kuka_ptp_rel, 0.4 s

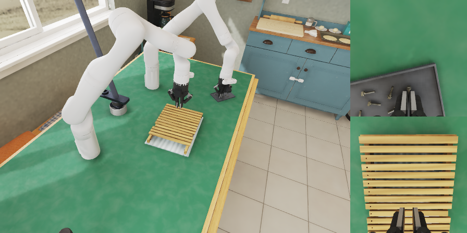R joints 26 36 -37 90 23 62 26, 381 29 176, 0 0 -100, 100 7 0, 11. L joints -18 45 -12 98 17 40 48, 531 424 29, -3 4 -100, -80 -60 0, 2. Camera 678 -801 889, -26 69 -67, 92 40 5

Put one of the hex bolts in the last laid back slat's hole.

R: PTP_REL {A1 1.33, A2 -0.61, A3 3.27, A4 0.67, A5 -3.32, A6 -3.90, A7 -12.04}
L: PTP_REL {A1 -0.67, A2 -2.63, A3 -0.91, A4 -0.72, A5 -0.83, A6 3.35, A7 0.90}
L: GRIP(1.2)
